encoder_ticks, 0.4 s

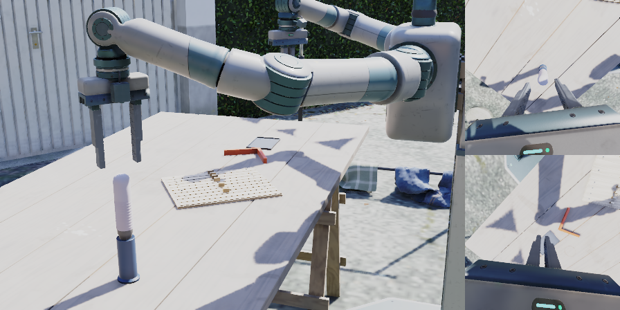R joints 99 55 -77 116 103 -105 113, 513 -298 268, 0 0 -100, 76 65 0, 10. L joints 97 66 -74 55 -101 110 -51, 577 721 270, 1 0 -100, -62 -78 0, 64. Torso joints 629. Base. Camera -41 1696 618, 34 -89 -29, -94 -35 -2
3171,2675,1167,3373,3224,850,3337,10,3155,2800,1211,2670,898,3299,1464,64,629,0,0,2048

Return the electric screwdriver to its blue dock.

3171,2675,1166,3373,3224,849,3337,10,3163,2797,1211,2667,893,3307,1462,64,629,0,0,2048
